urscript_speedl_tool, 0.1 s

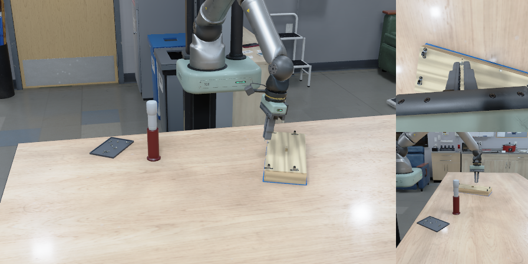R 223 656 1512, -14 99 -2, -20 0 98, 6. Base. Camera 771, 0 39 92, 100 0 0

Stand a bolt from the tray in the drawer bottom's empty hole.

speedl(in_tool([0.002, 0.002, 0.016, 0.00, 0.00, 0.00]), a=5)
rq_move(255)
set_base([0.000, 0.000, 0.00])
